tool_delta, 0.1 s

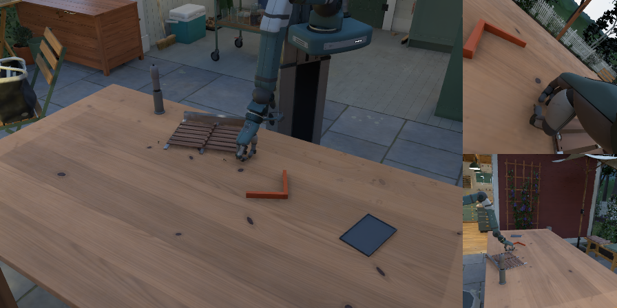R 46 881 1286, 3 100 -8, -67 -4 -74, 4, tips 17 33 106, 18 61 108, 6 43 74. Base. Camera 880, -1 55 83, 100 1 0

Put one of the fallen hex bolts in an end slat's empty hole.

R500500502500500500501t500500500i500500500m500500500 B500500500
